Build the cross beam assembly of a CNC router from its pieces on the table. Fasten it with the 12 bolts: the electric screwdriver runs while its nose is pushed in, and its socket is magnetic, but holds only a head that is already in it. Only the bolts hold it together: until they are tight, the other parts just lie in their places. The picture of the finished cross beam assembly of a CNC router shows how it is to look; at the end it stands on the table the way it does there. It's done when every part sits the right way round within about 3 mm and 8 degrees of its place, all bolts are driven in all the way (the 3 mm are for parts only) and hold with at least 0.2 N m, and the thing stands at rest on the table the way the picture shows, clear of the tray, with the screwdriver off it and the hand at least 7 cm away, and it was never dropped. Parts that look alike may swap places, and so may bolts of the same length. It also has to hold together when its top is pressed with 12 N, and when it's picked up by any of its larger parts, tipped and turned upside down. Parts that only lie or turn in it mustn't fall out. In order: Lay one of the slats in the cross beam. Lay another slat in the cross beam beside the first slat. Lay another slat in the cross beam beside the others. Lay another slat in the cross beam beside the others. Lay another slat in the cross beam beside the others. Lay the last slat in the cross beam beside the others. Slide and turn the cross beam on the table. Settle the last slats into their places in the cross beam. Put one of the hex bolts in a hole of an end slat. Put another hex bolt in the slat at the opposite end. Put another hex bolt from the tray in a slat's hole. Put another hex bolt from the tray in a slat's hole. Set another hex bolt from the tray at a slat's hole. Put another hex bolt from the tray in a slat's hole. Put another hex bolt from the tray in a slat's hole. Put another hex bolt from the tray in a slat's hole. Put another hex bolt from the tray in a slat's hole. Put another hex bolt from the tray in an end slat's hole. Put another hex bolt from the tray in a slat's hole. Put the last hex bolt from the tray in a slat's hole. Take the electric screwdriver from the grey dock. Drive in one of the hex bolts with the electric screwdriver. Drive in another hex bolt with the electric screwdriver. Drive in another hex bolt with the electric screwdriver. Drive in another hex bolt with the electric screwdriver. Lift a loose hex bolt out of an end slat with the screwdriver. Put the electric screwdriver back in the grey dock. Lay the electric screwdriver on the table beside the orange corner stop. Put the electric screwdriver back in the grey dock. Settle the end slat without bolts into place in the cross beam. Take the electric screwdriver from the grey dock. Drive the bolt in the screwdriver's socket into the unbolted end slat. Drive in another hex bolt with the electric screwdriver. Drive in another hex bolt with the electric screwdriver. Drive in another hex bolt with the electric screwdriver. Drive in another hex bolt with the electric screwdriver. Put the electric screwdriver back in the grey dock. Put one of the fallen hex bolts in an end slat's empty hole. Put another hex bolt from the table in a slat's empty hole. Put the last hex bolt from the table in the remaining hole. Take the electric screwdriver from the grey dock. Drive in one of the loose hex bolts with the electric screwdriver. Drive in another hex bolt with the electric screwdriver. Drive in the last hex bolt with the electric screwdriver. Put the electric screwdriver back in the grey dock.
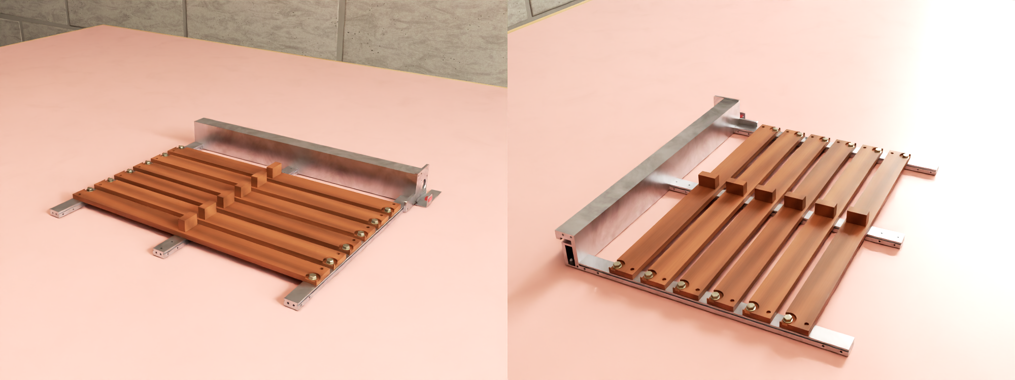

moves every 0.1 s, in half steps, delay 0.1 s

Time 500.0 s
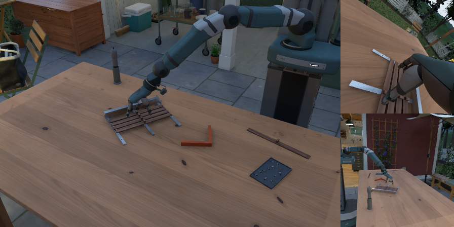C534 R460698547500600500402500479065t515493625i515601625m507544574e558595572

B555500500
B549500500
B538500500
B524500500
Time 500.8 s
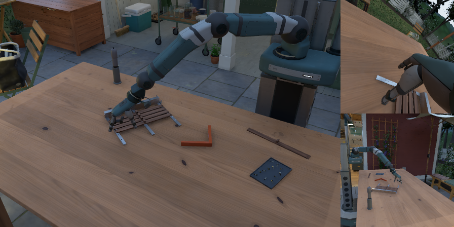C534 R447698527500600500402500479065t515493625i515601625m507544574e546595552

hold
hold
hold
hold
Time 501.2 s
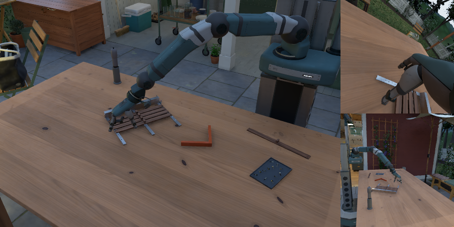C534 R447698527500600500402500479065t515493625i515601625m507544574e546595552

hold
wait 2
R500498500
R502484499
R503464496
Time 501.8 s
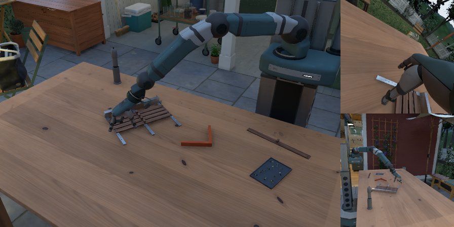C534 R447698527500600500402500479065t515493625i515601625m507544574e546595552

R507452476500496500500
R513452448500492500500
R522466422500488500500
R528482408500486500500
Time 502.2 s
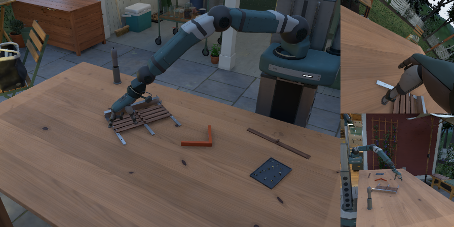C534 R449689521499600500403499476065t515493625i515601625m507544574e548588550

R531492402500484500500
R533498401502484499500
R537500400500484500500
R541500403500484500500
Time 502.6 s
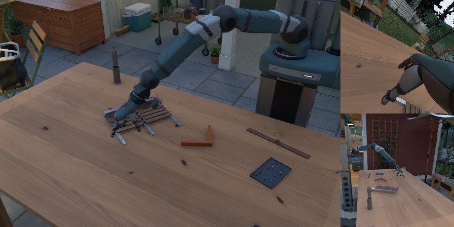C534 R455687501499600500407499464065t515493625i515601625m507544574e551587541

R544498404500484500500
R547500406500484500500
R551502409500486500500
R552502411499486498500
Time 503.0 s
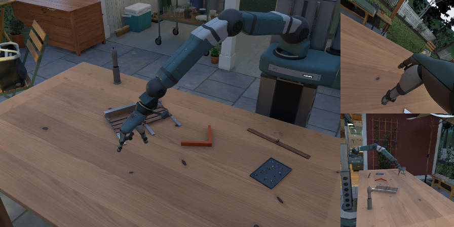C534 R464687481499600500412499453065t515493625i515601625m507544574e555587532

R555500412500484500500
R556498413500484500500
R561498415500484500500
R564500416500484500500
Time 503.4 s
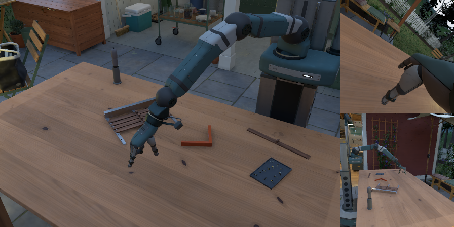C534 R476687462500600500418500443065t515493625i515601625m507544574e560588524

R566500419500486500500
R567500421500486500500
R570500424500484500500
R574502426500484500500
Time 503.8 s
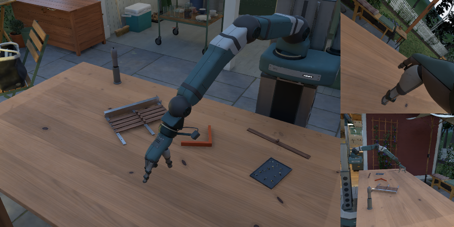C534 R490687444500600500425500434065t515493625i515601625m507544574e566588516

R577502427500486500500
R577504429500486500500
R580500430500484500500
R580496430500484500500
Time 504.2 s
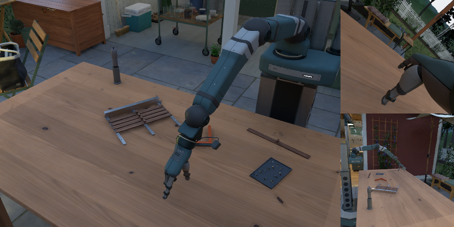C534 R506687429500600500433500426065t515493625i515601625m507544574e572588509

R580496434500486500500
R582500438500486500500
R585502443500484500500
R589502445500484500500
